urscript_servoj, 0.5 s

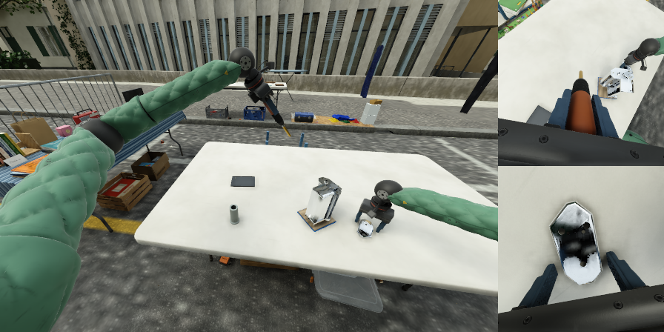R joints 72 67 -92 104 -102 74 -111, 710 -465 12, 0 0 -100, 52 86 0, 76. L joints 91 35 -69 97 -86 74 -2, 844 9 480, 27 -55 -79, -90 -43 0, 29. Torso joints 654. Base. Camera 152 9 672, 82 12 -56, 14 -99 0
servoj([1.2634, 1.1758, -1.5981, 1.8093, -1.7723, 1.2919, -1.9370]) # right
rq_move(80) # right
servoj([1.5890, 0.6074, -1.1980, 1.6940, -1.4924, 1.2879, -0.0291]) # left
rq_move(187) # left
set_torso([0.654])
set_base([0.000, 0.000, 0.0000])

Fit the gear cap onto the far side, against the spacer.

servoj([1.2653, 1.1767, -1.5965, 1.8119, -1.7762, 1.2957, -1.9347]) # right
rq_move(151) # right
servoj([1.5887, 0.6082, -1.1968, 1.6949, -1.4922, 1.2863, -0.0290]) # left
rq_move(255) # left
